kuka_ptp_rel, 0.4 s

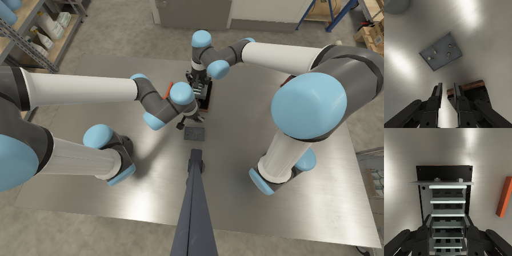R joints 36 19 104 122 90 42, 438 25 116, -1 1 -100, 9 100 1, 46. L joints 49 -6 135 141 91 19, 228 28 123, 14 -14 -98, 51 86 -5, 22. Camera -104 6 838, 36 4 -93, 10 -100 0

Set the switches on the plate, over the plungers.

R: GRIP(36.5)
L: PTP_REL {A1 3.74, A2 6.07, A3 -0.65, A4 -0.87, A5 3.43, A6 -6.04}
